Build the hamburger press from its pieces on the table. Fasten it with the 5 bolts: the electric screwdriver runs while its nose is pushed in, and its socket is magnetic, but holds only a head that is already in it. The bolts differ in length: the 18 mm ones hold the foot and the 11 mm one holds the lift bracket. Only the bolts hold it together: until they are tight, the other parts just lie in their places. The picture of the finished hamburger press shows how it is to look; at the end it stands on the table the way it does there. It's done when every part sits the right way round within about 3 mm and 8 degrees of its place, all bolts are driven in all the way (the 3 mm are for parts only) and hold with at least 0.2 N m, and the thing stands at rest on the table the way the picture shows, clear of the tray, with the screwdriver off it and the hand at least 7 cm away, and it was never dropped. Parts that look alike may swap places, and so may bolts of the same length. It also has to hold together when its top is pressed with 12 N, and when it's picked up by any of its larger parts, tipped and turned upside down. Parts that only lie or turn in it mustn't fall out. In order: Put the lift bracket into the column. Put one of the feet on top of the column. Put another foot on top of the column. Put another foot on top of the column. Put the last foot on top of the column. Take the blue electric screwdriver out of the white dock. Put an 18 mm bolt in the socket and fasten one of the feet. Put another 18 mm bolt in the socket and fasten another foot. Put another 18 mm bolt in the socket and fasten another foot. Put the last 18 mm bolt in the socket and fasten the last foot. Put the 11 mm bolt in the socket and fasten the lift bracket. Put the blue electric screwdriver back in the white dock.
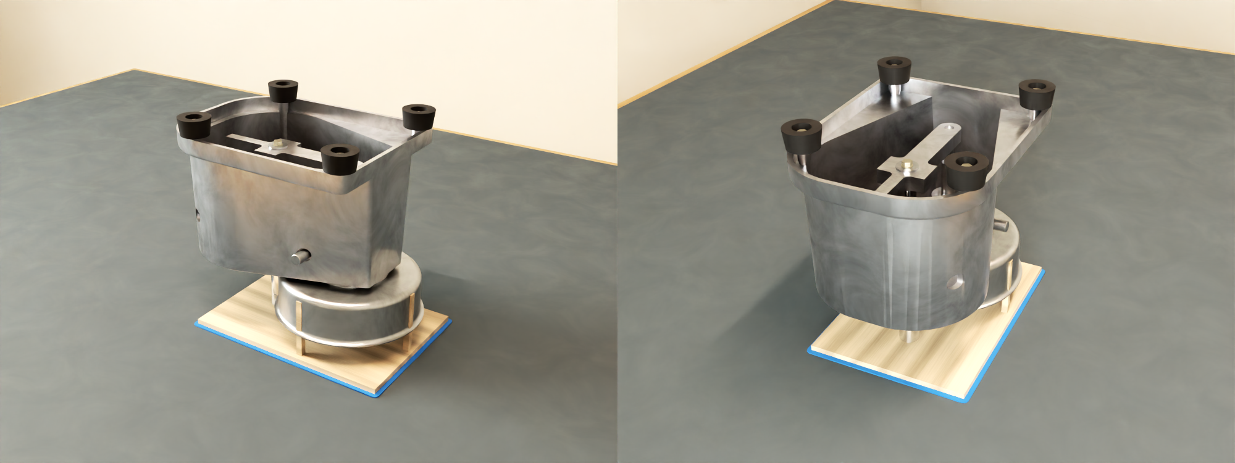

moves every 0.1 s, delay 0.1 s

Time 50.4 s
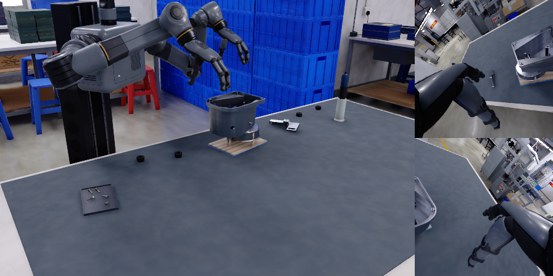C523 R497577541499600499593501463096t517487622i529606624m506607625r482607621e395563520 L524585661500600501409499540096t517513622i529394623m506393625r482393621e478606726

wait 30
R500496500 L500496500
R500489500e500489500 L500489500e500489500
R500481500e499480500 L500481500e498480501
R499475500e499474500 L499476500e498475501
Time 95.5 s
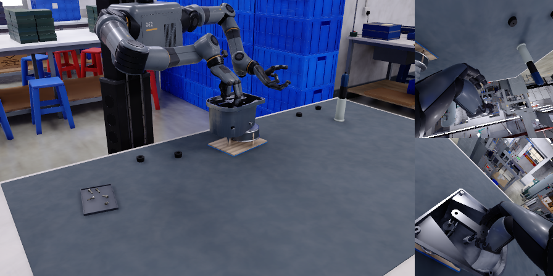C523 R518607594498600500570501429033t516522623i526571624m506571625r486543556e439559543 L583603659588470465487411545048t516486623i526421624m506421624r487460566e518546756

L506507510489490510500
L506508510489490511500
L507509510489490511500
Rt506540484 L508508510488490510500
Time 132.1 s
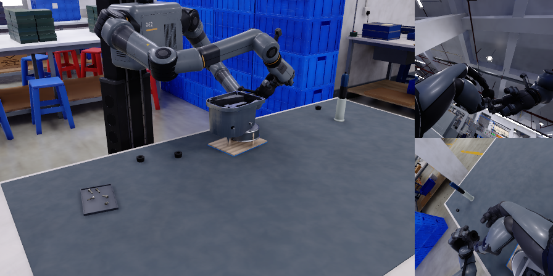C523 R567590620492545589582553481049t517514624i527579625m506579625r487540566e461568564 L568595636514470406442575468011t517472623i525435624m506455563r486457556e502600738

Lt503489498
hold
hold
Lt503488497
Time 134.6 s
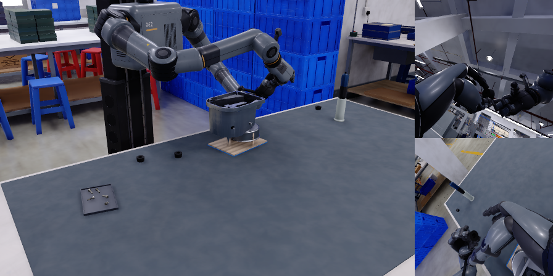C523 R567590620492545589582553481070t517488622i529605624m506544575r487540566e461568564 L568595636514470405442575468011t517472623i525435624m506455563r486457556e502600738

hold
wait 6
Rt499502501i500499500
Rt499513502i499494501
Rt500518502i499489501
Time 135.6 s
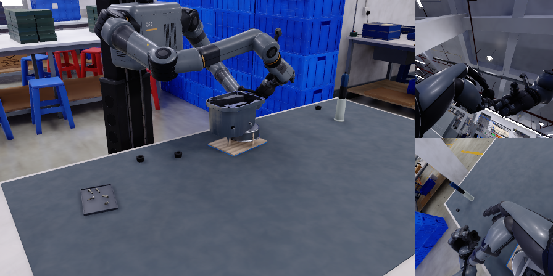C523 R567590620492545589582553481066t517491623i529602624m506544575r487540566e461568564 L568595636514470405442575468011t517472623i525435624m506455563r486457556e502600738

R500500501i499486501
Rt500509500i499488500
Rt500510500i499489500
Rt500506500i499489500
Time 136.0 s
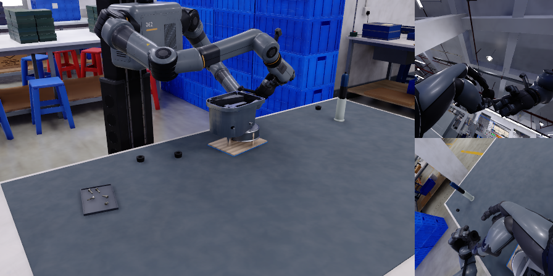C523 R567590620492545589582553481040t517508624i527586625m506544575r487540566e461568564 L568595636514470405442575468011t517472623i525435624m506455563r486457556e502600738

Rt500504500i500496500
Rt500502500i500495500
Rt500501500
hold
Rt500498500
Rt500503499i500495499m500500499
Rt500508499i499491499m500500497r500500497
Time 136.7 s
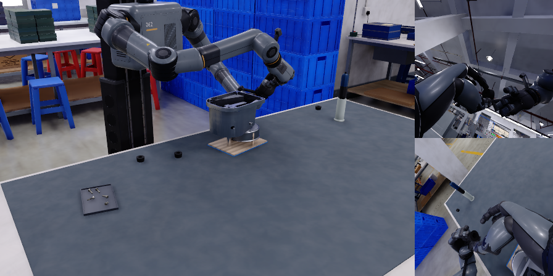C523 R567590620492545589582553481031t517512624i526577625m506544575r487540566e461568564 L568595636514470405442575468011t517472623i525435624m506455563r486457556e502600738

Rt500511498i499490498
R499502503501501500500t499499500i500505500m500500501r500500501
R499505509i501508501
R499508513
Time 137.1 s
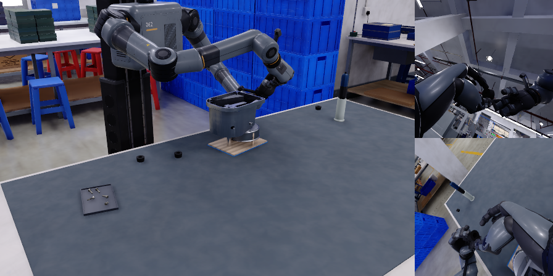C523 R567591622492544589582553480026t517517623i526576625m506544574r487540566e461569564 L568595636514470405442575468011t517472623i525435624m506455563r486457556e502600738

R499509515501500500500
R499508514
R499506512501501500500
R499504509
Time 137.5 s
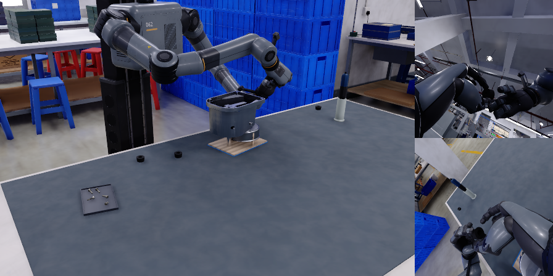C523 R567594627493544590582554481030t516515623i526578625m506544575r487540567e462571566 L568595636514470406442575468011t517472623i525435624m506455563r486457556e502600738

hold
hold
Rt501501500i500499500
Rt500507500i499494500
R499500500t500512500i499488500
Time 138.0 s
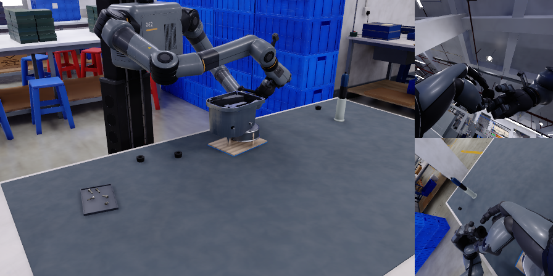C523 R567595629493543590582554481027t517516623i526576625m506544575r487540567e462572566 L568595636514470405442575468011t517472623i525435624m506455563r486457556e502600738

Rt500512500i499488500
Rt501510500i499487500
Rt500506500i499494500
Rt501501499i500496498
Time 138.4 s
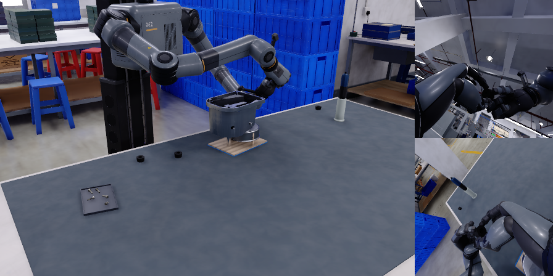C523 R567595629493543590582554481012t516526624i525565626m506544575r487540567e461572566 L568595636514470405442575468011t517472623i525435624m506455563r486457556e502600738

R500500500t501506498i499492497m500500498r500500498
Rt502512496i499487495m500500497r500500497
Ri499488496m500500497
Rt502513497i499487496m500500497r500500497
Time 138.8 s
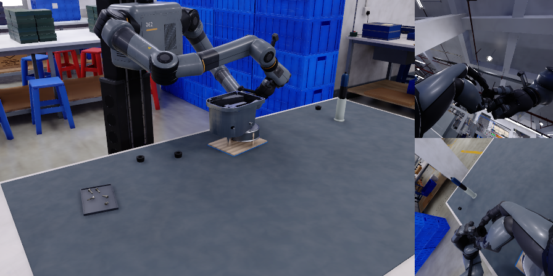C523 R567595629493543590582554481011t516526623i525564625m506544572r487541564e461572566 L568595636514470405442575468011t517472623i525435624m506455563r486457556e502600738

Ri499487496m500500497r500500497
Rm500500497
Rm500500497r500500497
Rm500500497
Rm500500497r500501497 Lt501491498i499508498
Rm500500497 L499500501t501497499i500502499
